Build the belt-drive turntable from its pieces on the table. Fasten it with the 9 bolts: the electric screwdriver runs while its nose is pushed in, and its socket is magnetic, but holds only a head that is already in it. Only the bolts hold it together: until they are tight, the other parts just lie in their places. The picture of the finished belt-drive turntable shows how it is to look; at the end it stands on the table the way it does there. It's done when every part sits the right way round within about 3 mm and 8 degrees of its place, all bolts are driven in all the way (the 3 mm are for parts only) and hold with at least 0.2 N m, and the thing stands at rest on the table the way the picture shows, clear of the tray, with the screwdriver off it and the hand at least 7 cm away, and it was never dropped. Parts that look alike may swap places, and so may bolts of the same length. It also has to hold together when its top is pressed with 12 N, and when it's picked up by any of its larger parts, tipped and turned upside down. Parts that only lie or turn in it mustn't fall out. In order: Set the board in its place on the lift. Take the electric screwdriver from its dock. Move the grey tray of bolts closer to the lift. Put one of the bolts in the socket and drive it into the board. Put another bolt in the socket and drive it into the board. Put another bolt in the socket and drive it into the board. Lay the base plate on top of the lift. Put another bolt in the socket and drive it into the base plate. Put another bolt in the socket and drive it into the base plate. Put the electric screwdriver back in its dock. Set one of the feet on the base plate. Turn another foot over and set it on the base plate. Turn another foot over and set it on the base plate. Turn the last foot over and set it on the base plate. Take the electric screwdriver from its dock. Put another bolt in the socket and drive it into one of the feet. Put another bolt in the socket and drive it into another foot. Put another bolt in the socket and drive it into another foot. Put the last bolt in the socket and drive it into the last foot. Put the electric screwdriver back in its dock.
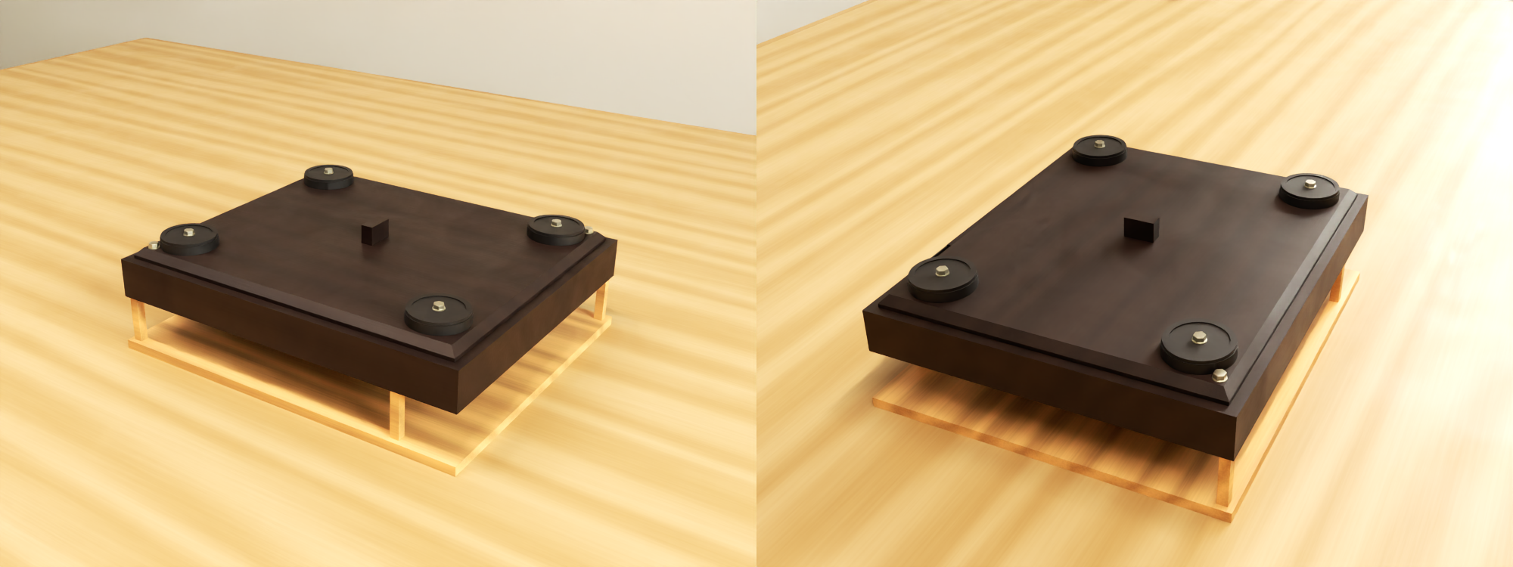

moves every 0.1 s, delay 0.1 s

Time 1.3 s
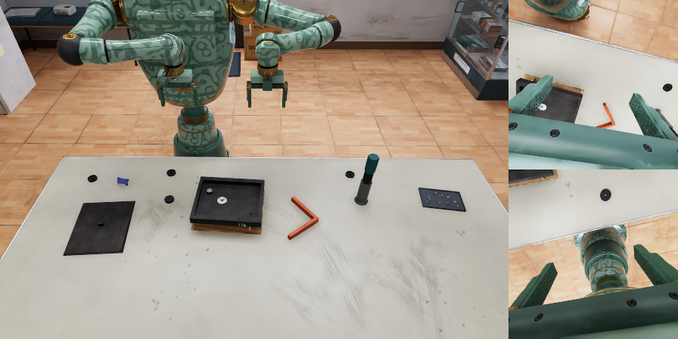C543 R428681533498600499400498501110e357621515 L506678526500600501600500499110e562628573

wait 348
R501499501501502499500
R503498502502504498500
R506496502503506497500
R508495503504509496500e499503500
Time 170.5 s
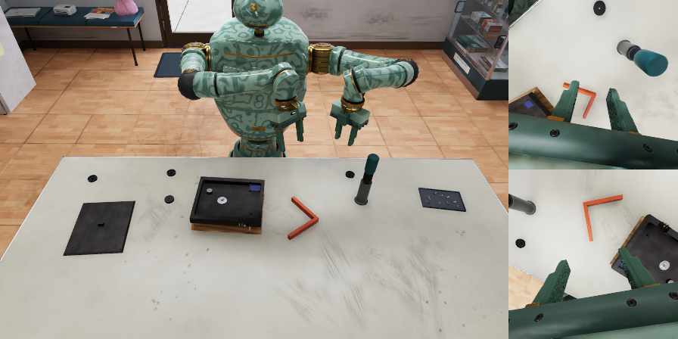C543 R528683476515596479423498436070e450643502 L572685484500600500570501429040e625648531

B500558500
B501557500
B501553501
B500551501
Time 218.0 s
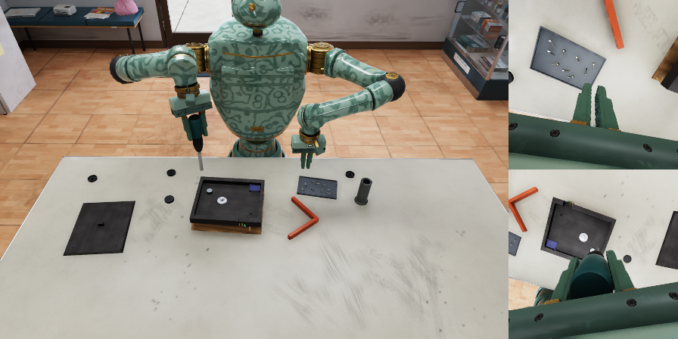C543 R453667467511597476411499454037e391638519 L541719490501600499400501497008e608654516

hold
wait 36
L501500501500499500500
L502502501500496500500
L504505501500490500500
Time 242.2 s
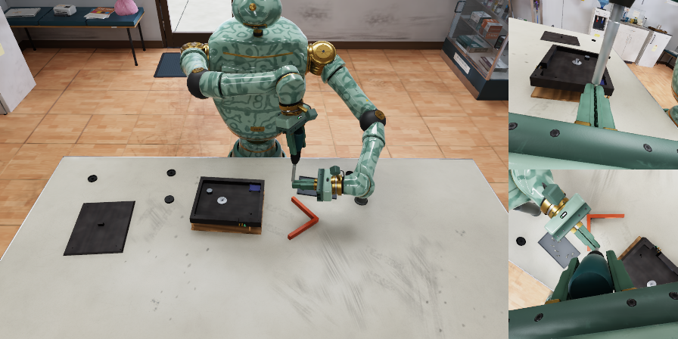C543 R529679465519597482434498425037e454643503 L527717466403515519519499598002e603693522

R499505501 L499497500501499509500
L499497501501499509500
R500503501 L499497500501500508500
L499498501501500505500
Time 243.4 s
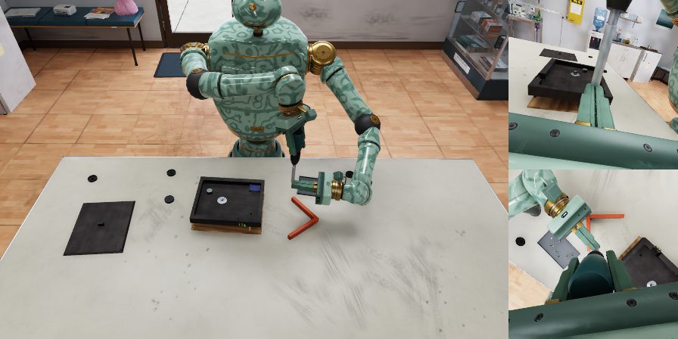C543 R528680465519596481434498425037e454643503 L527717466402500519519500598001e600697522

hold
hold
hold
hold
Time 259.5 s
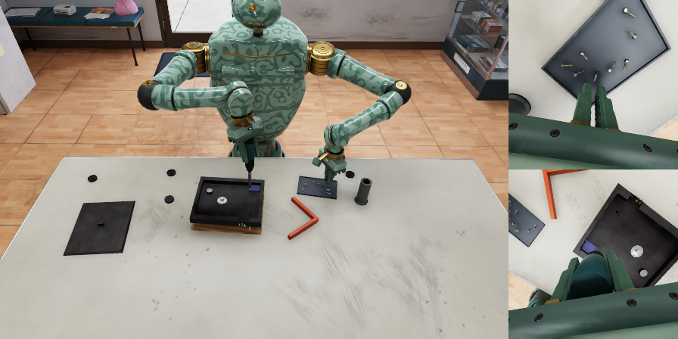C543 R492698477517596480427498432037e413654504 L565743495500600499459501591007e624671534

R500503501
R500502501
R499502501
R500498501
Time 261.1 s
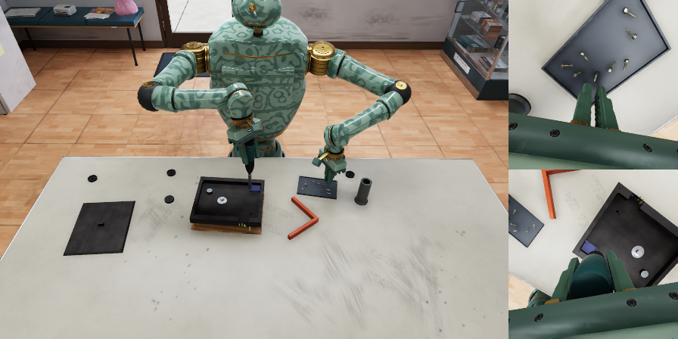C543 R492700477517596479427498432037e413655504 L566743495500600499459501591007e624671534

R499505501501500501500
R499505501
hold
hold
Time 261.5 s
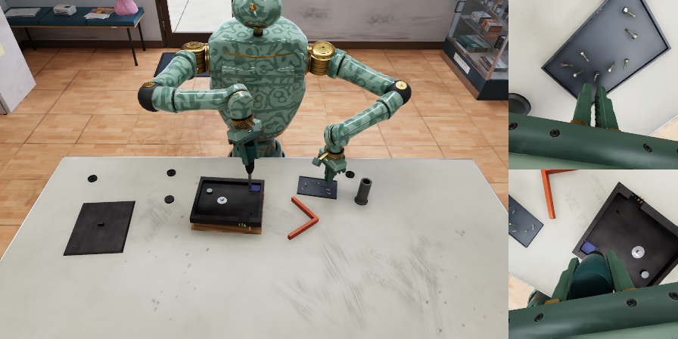C543 R492700477517596479427498432037e413655504 L566743495500600499459501591007e624671534

hold
hold
Re500496500
R499504501
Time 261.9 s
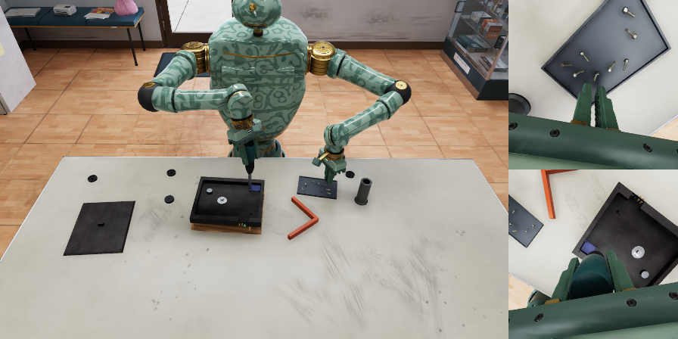C543 R492701477517596479427498432037e413655504 L566743495500600499459501591007e624671534

R499505501
hold
hold
hold
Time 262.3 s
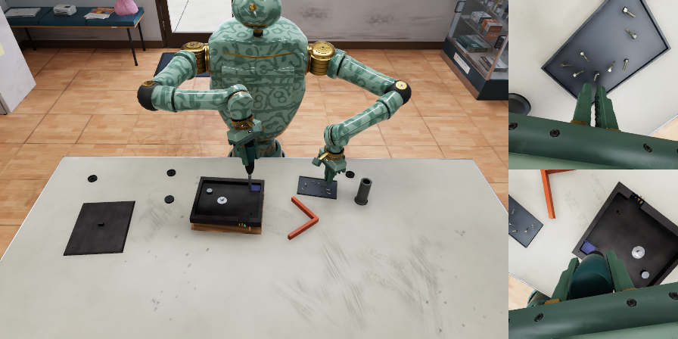C543 R492701477517596479427498432037e413655504 L566743495500600499459501591007e624671534

R499504501
R499505501
hold
hold
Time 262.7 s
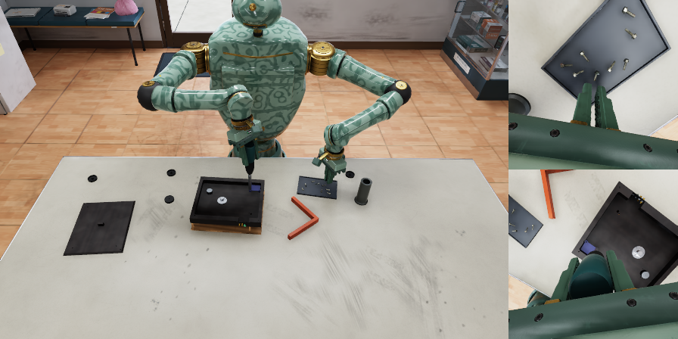C543 R492701477517596479427498432037e413655504 L566743495500600499459501591007e624671534

hold
R499505501
hold
hold
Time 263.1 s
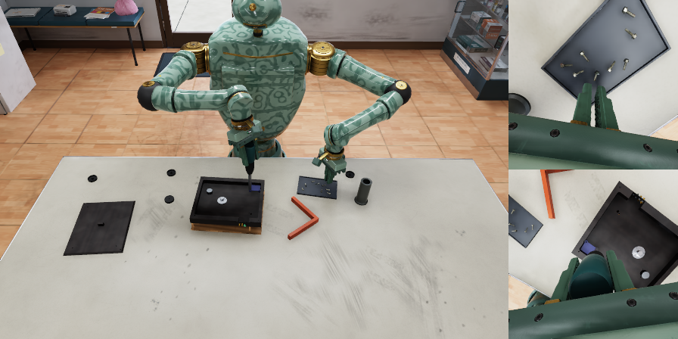C543 R492701477517596479427498432037e413655504 L566743495500600499459501591007e624671534

hold
hold
R499505501
hold
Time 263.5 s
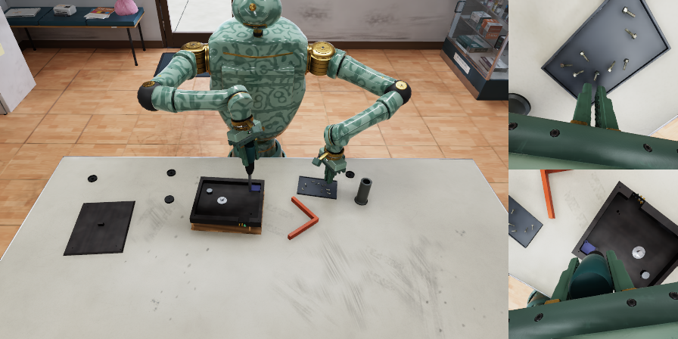C543 R492702477517596479427498432037e413655504 L566743495500600499459501591007e624671534

hold
hold
R499505501
hold
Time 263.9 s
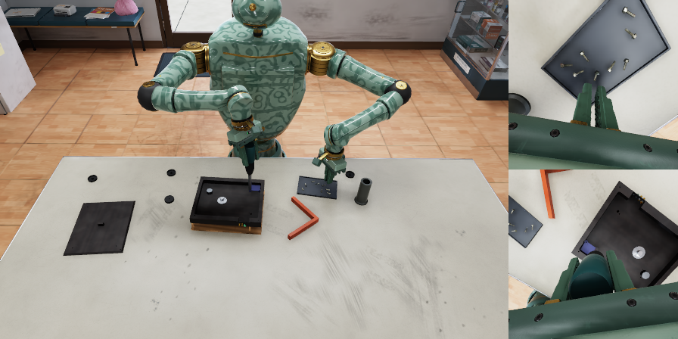C543 R492702477517596479427498432037e413655504 L566743495500600499459501591007e624671534

hold
hold
hold
R499505501
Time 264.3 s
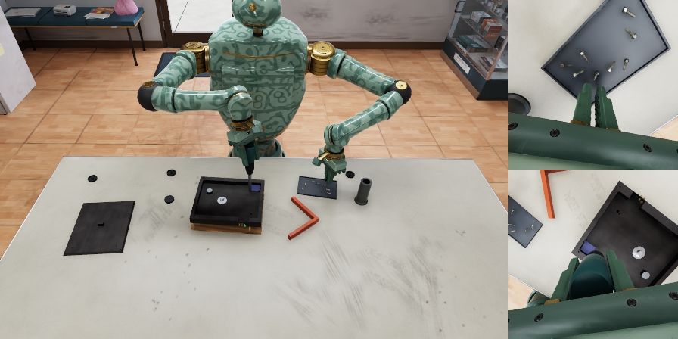C543 R492702477517596479427498432037e413655504 L566743495500600499459501591007e624671534

hold
hold
hold
R499505501
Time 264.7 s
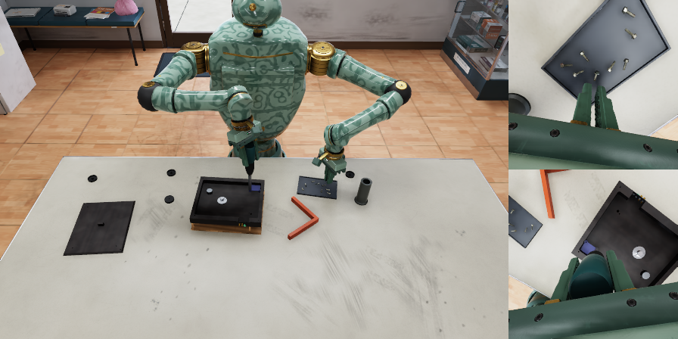C543 R492702477517596479427498432037e413655504 L566743495500600499459501591007e624671534

hold
hold
hold
R499505501
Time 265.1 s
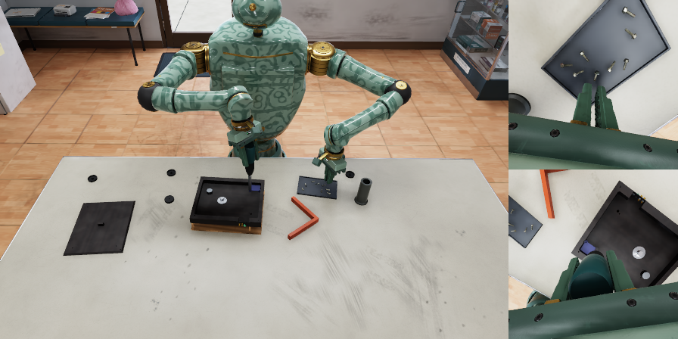C543 R492702477517596479427498432037e413655504 L566743495500600499459501591007e624671534

hold
hold
hold
hold
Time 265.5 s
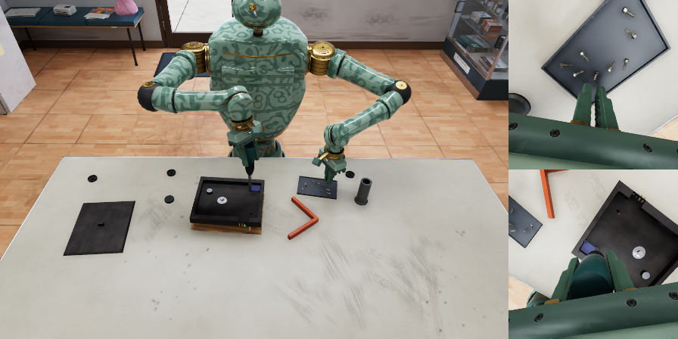C543 R492702477517596479427498432037e413655504 L566743495500600499459501591007e624671534

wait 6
L499500500
L498501500
L498502499500501500500
L498503498500502500500
L497504499
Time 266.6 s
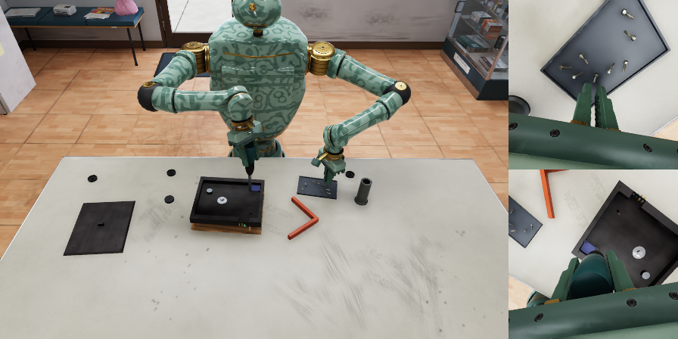C543 R492702477517596479427498432037e413655504 L565743495500600499460501592007e623671534

L498504499500501500500
L498504499500501500500
L499504499
L499504499
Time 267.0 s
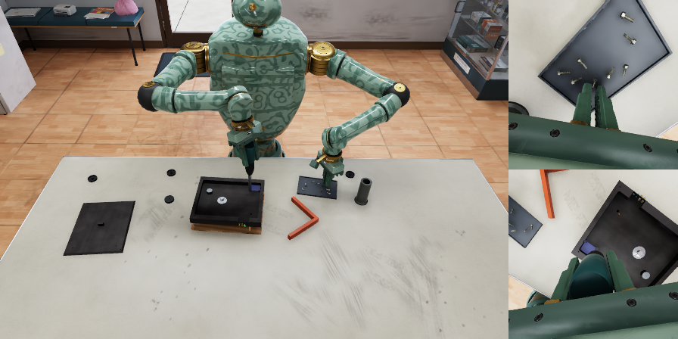C543 R492702477517596479427498432037e413655504 L564745495500600499461501592007e623672533

L499505499
L499504500
L500503500
L500502500
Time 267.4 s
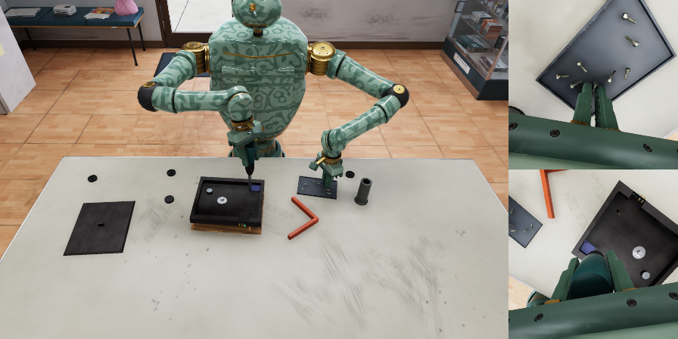C543 R492702477517596479427498432037e413655504 L564747494500600499461501592007e622673532

L500500500
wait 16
L500500500500500500493
hold
hold
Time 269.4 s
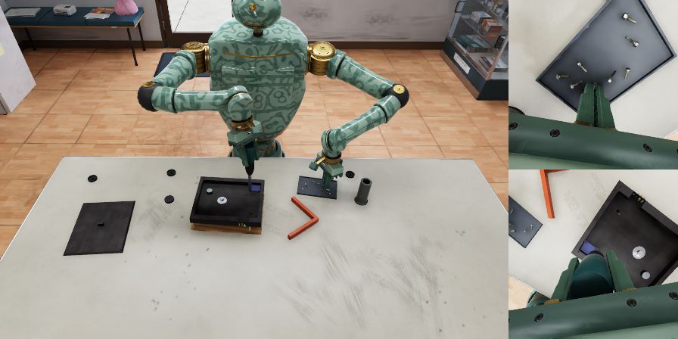C543 R492702477517596479427498432037e413655504 L564747494500600499461501592002e622673532

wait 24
L500499500
L500494500
L499487500500501500500
L495478499500502502500
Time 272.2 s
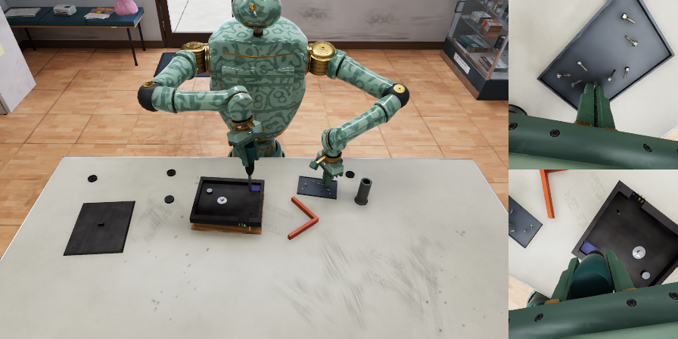C543 R492702477517596479427498432037e413655504 L564745494500600499461501592002e622673532

L487472498501503506500
L471475495502507513500
L455481491502512519500
L446486489502514523500
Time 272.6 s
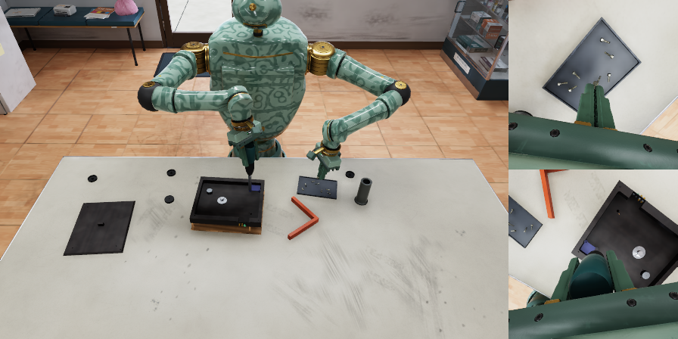C543 R492702477517596479427498432037e413655504 L555735493486599501470495595002e622670532

L444487488501514525500
L445487488499514526500
L445486488497513526500
L446486487496512526500
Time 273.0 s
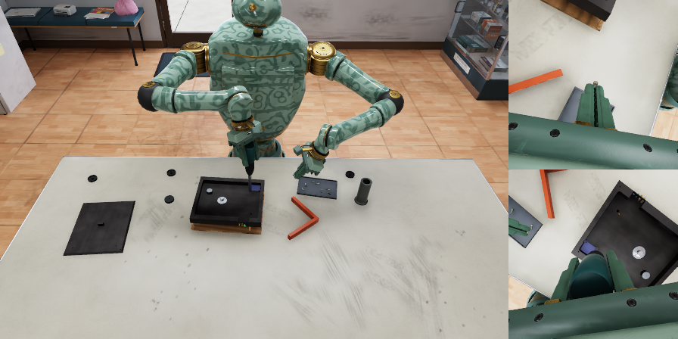C543 R492702477517596479427498432037e413655504 L531729488453588509495487599002e616675525

L447487488495511526500
L451488490495510525500
L458490491495507522500
L469498494496505515500
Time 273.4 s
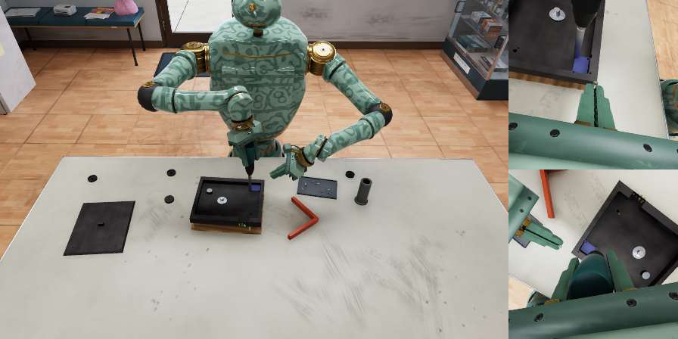C543 R492702477517596479427498432037e413655504 L509724483427566514514495599002e607685521

L481507497498503509500
L491511499499501505500
L497512500499500502500
L498512501
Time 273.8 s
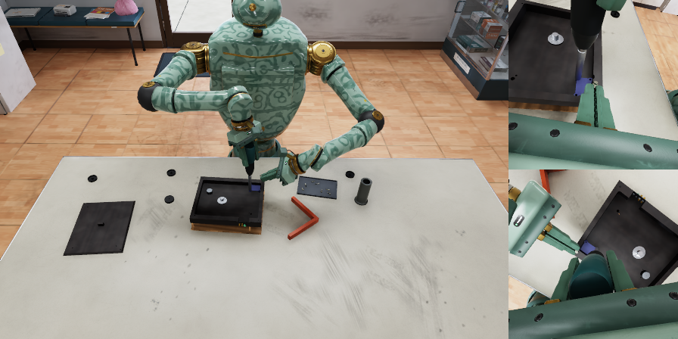C543 R492702477517596479427498432037e413655504 L502726482419557515519500598002e601692520

L499512500
L500510500
L500508501
L500505501
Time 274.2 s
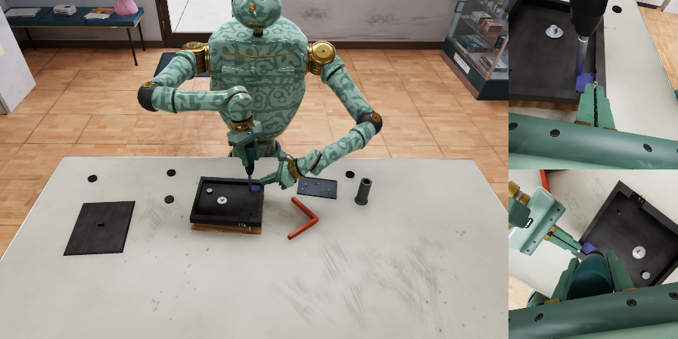C543 R492702477517596479427498432037e413655504 L502731482419557515519500598002e600694521

hold
hold
R500506501
hold
R499505501
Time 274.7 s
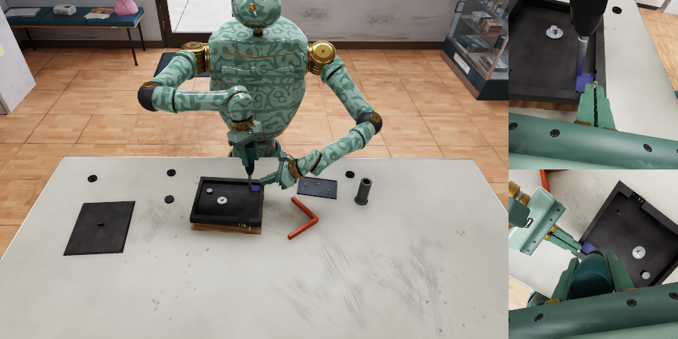C543 R492702477517596479427498432037e413655504 L502731482419556515518501598002e600694521

hold
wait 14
R500503501
R500500501
R500499501
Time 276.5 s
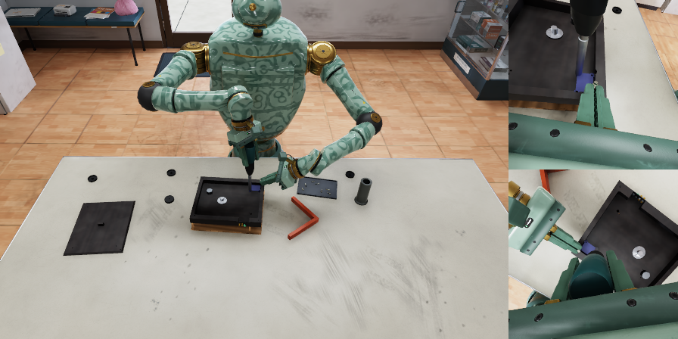C543 R492702477517596479427498432037e413655504 L502731482419556515518501598002e600694521

R500500501501498500500
R500500501
R500500501501498500500
R500498501
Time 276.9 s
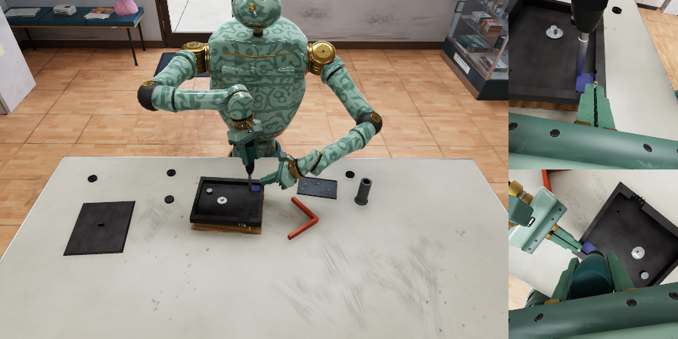C543 R492701477517596479428498431037e413655504 L502731482419556515519501598002e600694521

R500497501501499500500
R500495501
R500493501
hold
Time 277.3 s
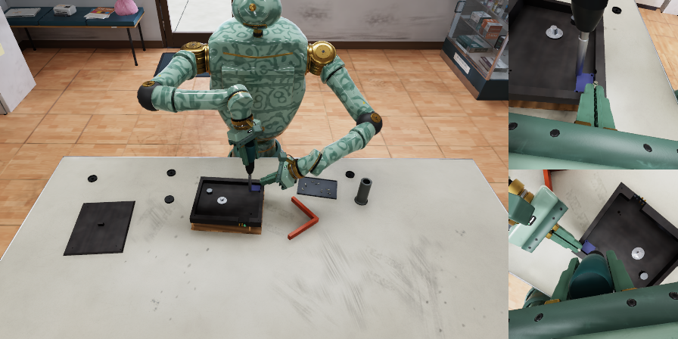C543 R492701477517596480429498429037e413654504 L502731482419556515519500598002e600694521

hold
hold
R500499500
hold
hold
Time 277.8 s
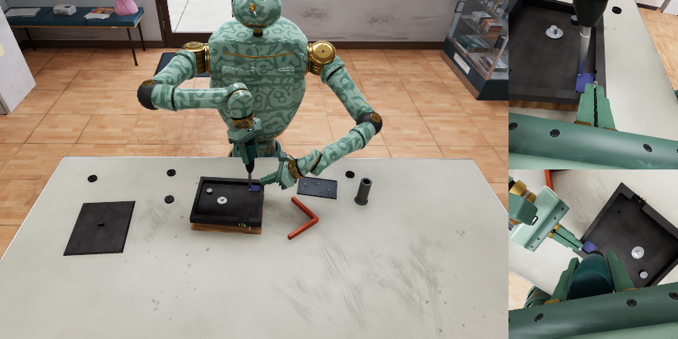C543 R493699477517597480429498430037e413654504 L502731482419556515519501598002e600694521

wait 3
R500495500 L500502501
R500490500 L500497501
R501482500 L500487501
R503473500 L500475500500500501500
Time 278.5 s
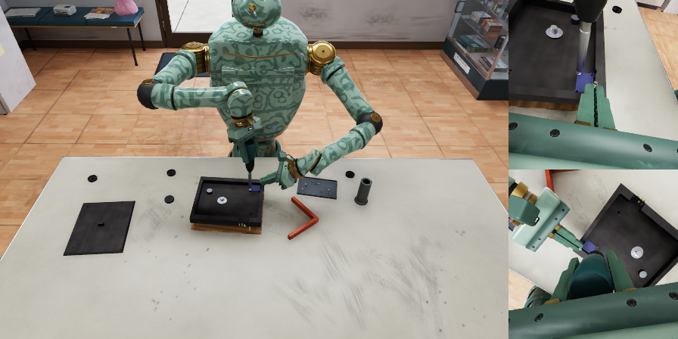C543 R492698477517597481429498430037e413652504 L502730482419557515519500598002e600694521

R513470498500499500500 L510474494501500505500
R528472493500498500500 L523480487502500512500
R540476489 L534487481503500517500
R544479488499498500500 L539492477504500520500
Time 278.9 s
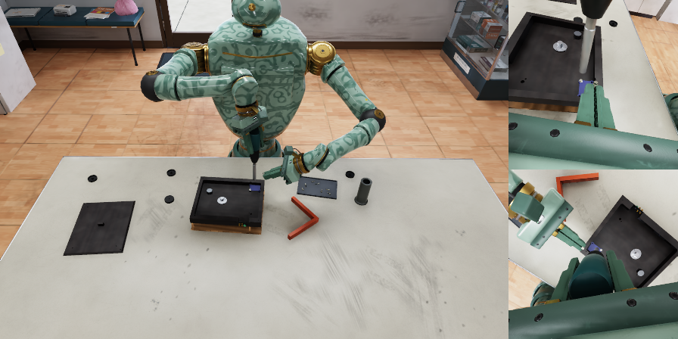C543 R499686475517597481430499428037e420644503 L506721479415550516518500598002e604692522

R544479488499497500500 L538495478504500519500
R544478487499498499500 L534495480503500517500
R542479488499498499500 L526496485502500514500
R537482489499498499500 L518497490502500509500
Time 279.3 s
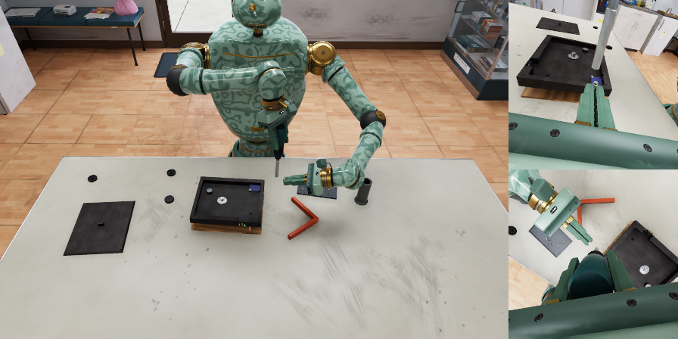C543 R518677470518597482432499426037e442639502 L522718469405524518518500598002e605695525

R526491492 L509498495501500505500
R511503497499499500500 L503498499
R501507500
hold
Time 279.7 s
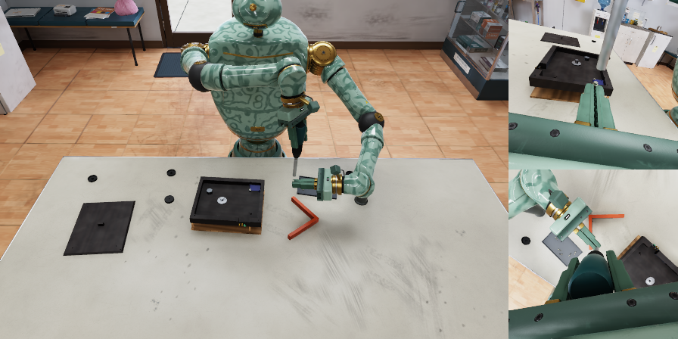C543 R530674466518597482434498425037e456638504 L528717466403515518518500598002e603696524

hold
R500499501
hold
hold
hold
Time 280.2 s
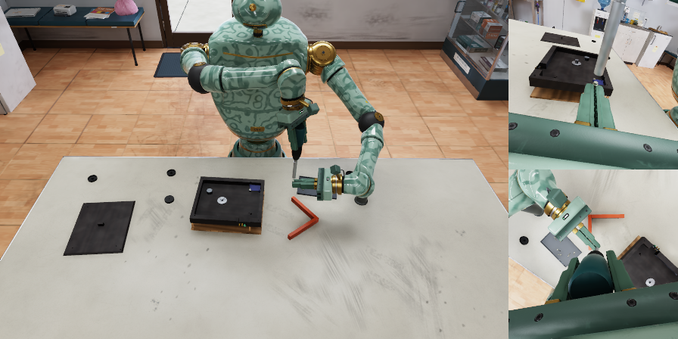C543 R529675466518597482434498425037e455638504 L528717466403515518518500598002e603696524

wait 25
R499500501
R498503501
R498504501
R499504502
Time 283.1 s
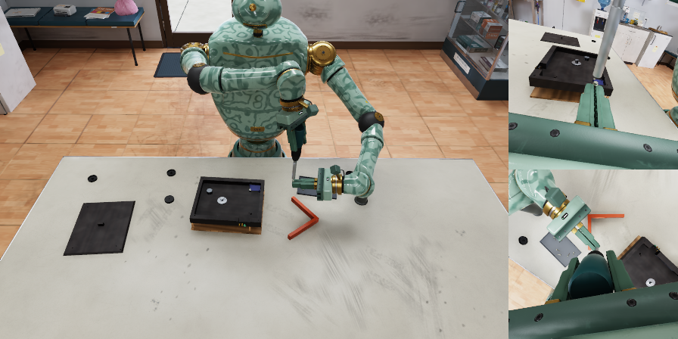C543 R529677466518597482434498425037e454639504 L528717466403515518518500598002e603696524

R499502502
hold
hold
hold
hold
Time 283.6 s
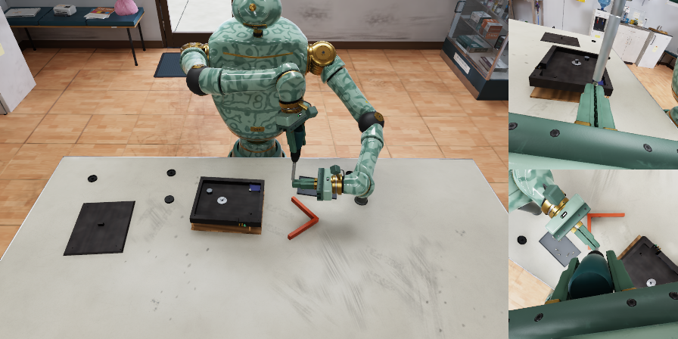C543 R529678466518597482434498425037e454640503 L528717466403515518518500598002e603696524

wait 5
R500499501
R501500500
R501501500
R501502501
R500502501
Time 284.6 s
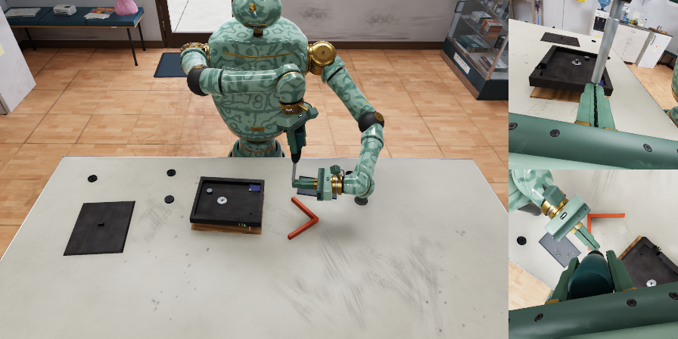C543 R529679466518597482434498425037e454640503 L528717466403515518518500598002e603696524

R500502501
R500503501 L500498501500500501500
R500504501 L499497501501500504500
R500504501 L499497500501500507500
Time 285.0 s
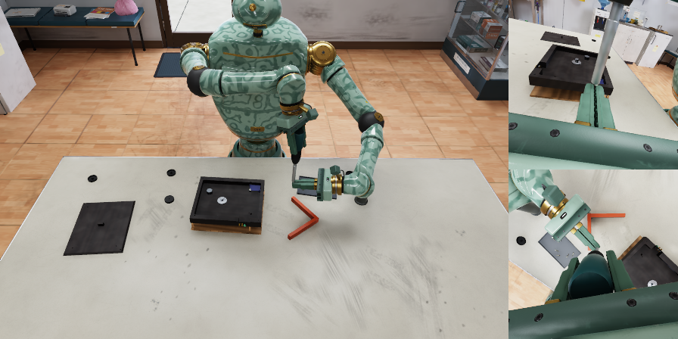C543 R529680466518597482434498424037e454641503 L528718467403515518518500598002e603696524

R500504501 L499497500501500509500
L499496500502500509500
R501503501 L499496501502500507500
L499497501501500505500
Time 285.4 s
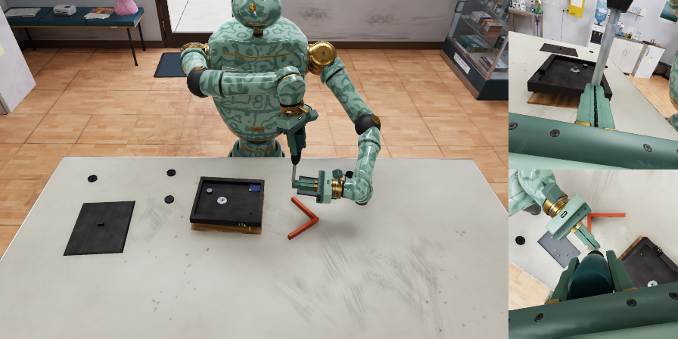C543 R529680466518597482435498424037e454641503 L527717466402503519519500598001e601699524

hold
R500501501 L499497501500500502500
R499499501
R499498501 L500498501
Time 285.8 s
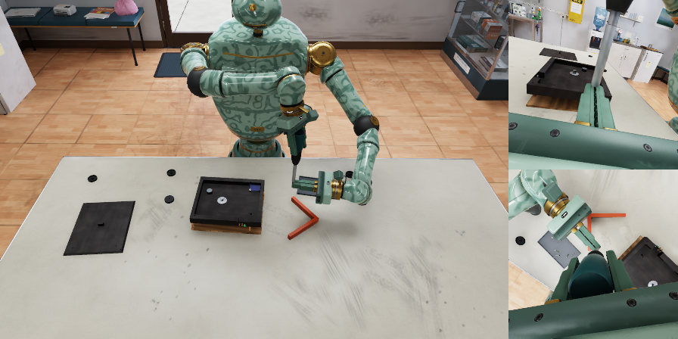C543 R529680466518597482435498424037e454641503 L527717467402500519519500598002e600700524

R500499501
hold
hold
hold
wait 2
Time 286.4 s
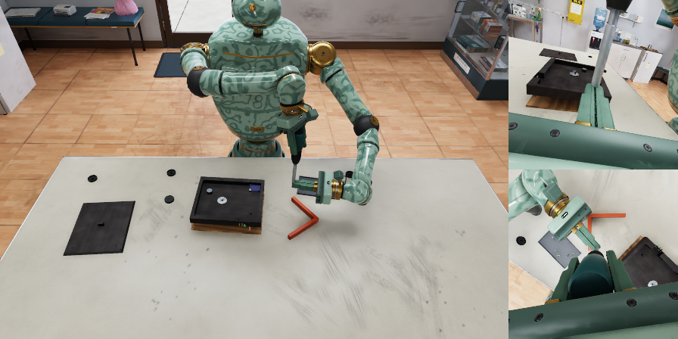C543 R529680466518597482434498424037e454641503 L527717467402500519519500598001e600700524

hold
hold
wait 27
L500499500500500500514
R500499501
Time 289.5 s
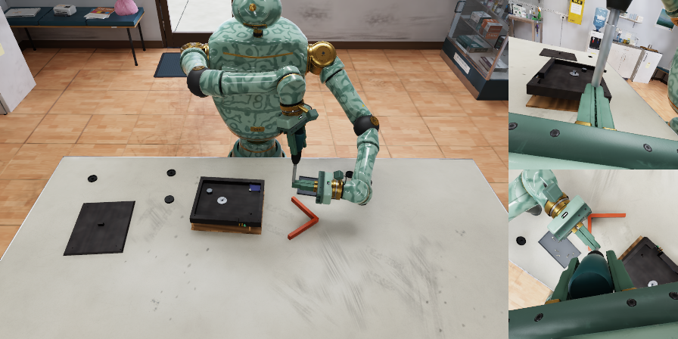C543 R529680466518597482434498424037e454641503 L527717467402500519519500598001e600700524

hold
R500497502
hold
L503499501
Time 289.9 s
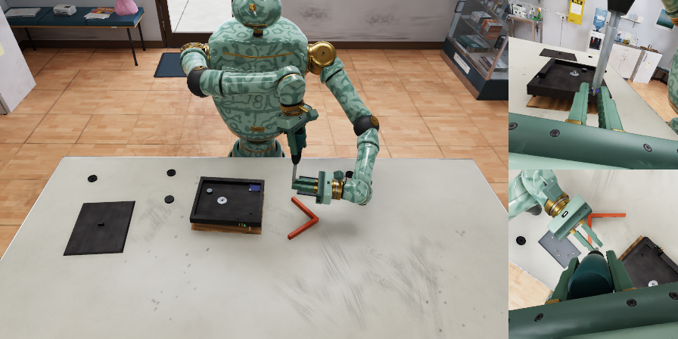C543 R529680466518597482434498424037e454641503 L527717466402500519519500598015e599700524

L509499500
L516500499502500497500
R499498501 L521502501505500493500
R496499502 L519504506511499485500
